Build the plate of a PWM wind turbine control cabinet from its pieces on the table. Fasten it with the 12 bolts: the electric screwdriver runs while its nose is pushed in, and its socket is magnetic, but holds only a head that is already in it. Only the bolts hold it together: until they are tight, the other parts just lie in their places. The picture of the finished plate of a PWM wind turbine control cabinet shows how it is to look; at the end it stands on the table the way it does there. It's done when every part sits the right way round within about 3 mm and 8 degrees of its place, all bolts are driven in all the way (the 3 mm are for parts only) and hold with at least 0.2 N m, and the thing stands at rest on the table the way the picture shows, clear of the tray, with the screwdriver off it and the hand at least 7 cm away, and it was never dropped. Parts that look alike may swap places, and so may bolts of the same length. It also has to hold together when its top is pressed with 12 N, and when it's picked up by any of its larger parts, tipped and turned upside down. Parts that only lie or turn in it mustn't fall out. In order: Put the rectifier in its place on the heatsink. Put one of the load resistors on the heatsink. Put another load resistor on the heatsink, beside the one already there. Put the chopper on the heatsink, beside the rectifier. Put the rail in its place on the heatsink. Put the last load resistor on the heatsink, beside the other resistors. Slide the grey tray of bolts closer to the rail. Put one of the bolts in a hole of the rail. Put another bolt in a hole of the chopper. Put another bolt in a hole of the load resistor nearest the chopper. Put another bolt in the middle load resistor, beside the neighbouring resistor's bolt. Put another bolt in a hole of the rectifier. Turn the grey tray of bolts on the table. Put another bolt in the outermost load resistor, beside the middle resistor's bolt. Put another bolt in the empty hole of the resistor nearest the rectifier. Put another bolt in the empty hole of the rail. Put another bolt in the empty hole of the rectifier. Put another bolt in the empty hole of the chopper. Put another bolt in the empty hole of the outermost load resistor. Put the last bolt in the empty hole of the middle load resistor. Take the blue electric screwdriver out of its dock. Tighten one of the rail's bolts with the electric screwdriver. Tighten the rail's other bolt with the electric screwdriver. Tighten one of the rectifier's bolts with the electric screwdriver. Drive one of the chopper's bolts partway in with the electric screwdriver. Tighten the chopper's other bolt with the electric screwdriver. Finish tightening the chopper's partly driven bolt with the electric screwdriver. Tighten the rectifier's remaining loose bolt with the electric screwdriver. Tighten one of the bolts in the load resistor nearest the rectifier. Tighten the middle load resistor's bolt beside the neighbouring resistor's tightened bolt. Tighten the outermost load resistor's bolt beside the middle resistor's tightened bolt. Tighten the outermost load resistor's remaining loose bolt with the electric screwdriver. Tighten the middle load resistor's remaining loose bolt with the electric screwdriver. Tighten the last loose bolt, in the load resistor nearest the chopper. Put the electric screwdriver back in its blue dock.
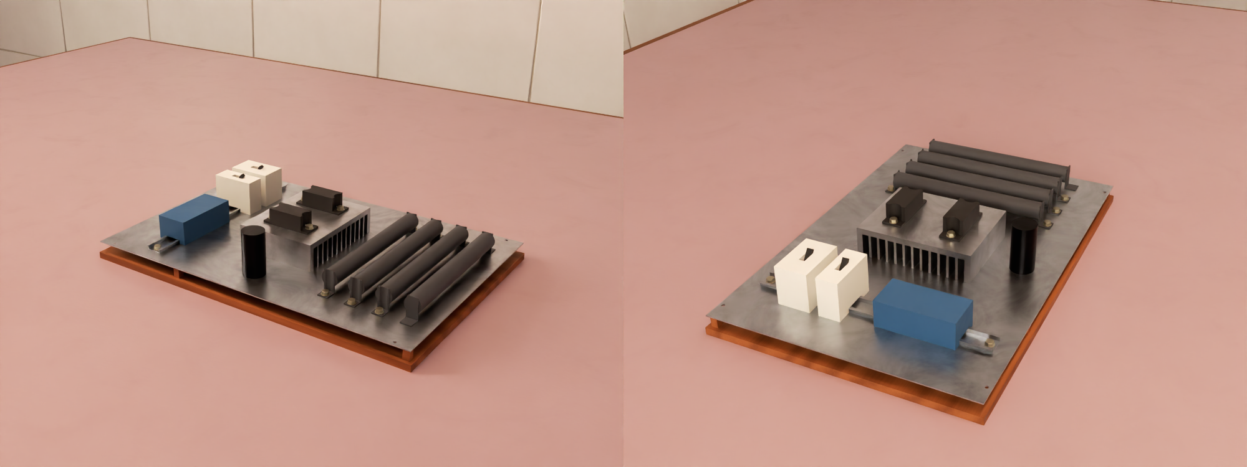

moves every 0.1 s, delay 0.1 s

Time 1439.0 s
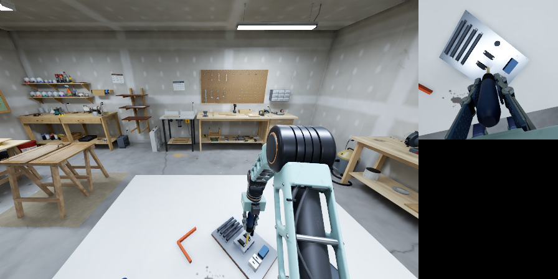C521 R548657370499600500600501501029e540524310

hold
hold
hold
hold
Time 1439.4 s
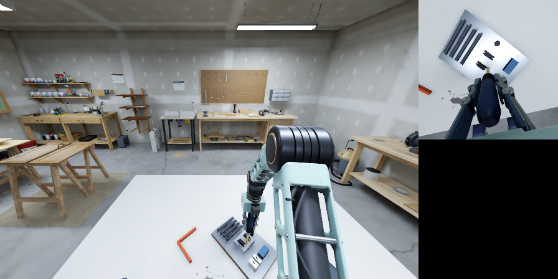C521 R548657371499600500600501501029e540524311

hold
hold
hold
hold
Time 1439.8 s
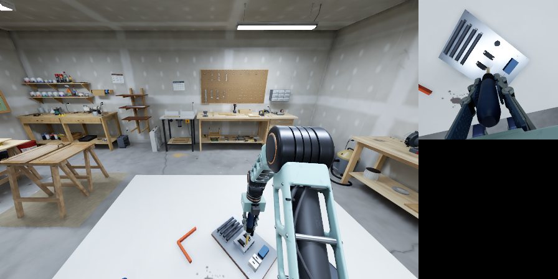C521 R548657371499600500600501501029e540524311

hold
hold
hold
hold
